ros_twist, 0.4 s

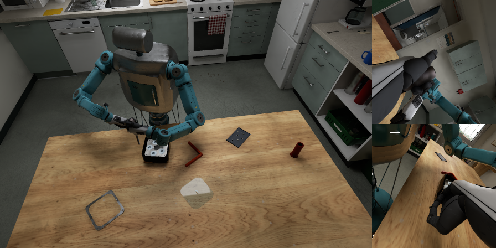R 376 -30 862, -16 1 -99, -15 99 4, 0, tips 18 41 106, 19 54 107, 6 45 63. L 454 88 1097, -61 -72 32, -73 67 12, 0, tips 65 -96 78, 20 -30 72, 5 -30 63. Base. Camera 1100 645 1902, -63 -23 -75, -32 95 -3

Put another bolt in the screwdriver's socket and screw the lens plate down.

right_twist: {linear: {x: 0.092, y: 0.069, z: 0.035}, angular: {x: 0.48, y: 0.08, z: -0.57}}
right_gripper: {position: 0.000}
right_thumb: {thumb_x: 0.000, thumb_y: 0.000, thumb_z: 0.000}
right_index: {index_x: 0.000, index_y: 0.000, index_z: 0.000}
right_middle: {middle_x: 0.000, middle_y: 0.000, middle_z: 0.000}
left_twist: {linear: {x: 0.000, y: 0.000, z: 0.000}, angular: {x: 0.00, y: 0.00, z: 0.00}}
left_gripper: {position: 0.000}
left_thumb: {thumb_x: 0.000, thumb_y: 0.000, thumb_z: 0.000}
left_index: {index_x: 0.000, index_y: 0.000, index_z: 0.000}
left_middle: {middle_x: 0.000, middle_y: 0.000, middle_z: 0.000}
cmd_vel: {linear: {x: 0.000, y: 0.000}, angular: {z: 0.000}}
